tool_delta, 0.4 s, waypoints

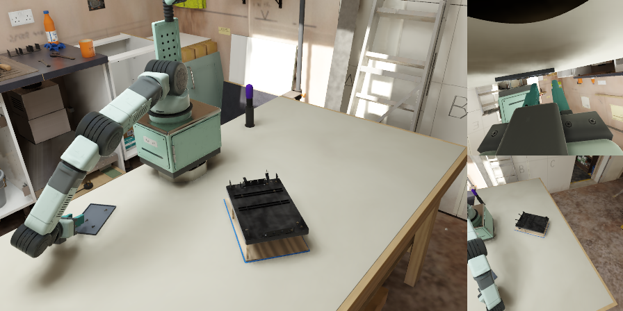R -524 799 1019, 12 42 90, -99 0 13, 28. Camera 838, -2 50 87, 100 3 0

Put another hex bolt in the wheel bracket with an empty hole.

R505500501500501500500
